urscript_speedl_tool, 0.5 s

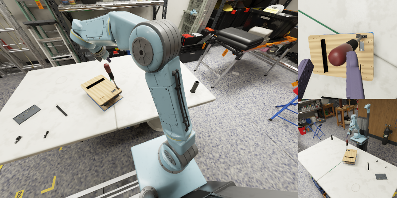R -234 310 535, 7 85 52, 81 25 -53, 48. Base. Camera 673, 0 78 62, 100 0 0

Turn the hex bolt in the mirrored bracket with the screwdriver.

speedl(in_tool([-0.012, -0.017, 0.019, -0.22, 0.08, -0.54]), a=5)
rq_move(87)
set_base([0.000, 0.000, 0.000])
